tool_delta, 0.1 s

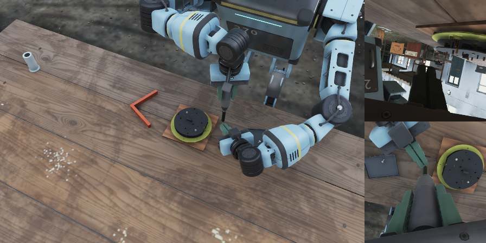R 120 812 676, 0 100 0, -100 0 -3, 31. L 125 977 665, -30 38 87, -95 0 -32, 2. Base. Camera 1068, -2 82 58, 100 3 0

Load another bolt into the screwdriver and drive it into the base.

R501499509500500504469 L500500500500500500498 B500500500
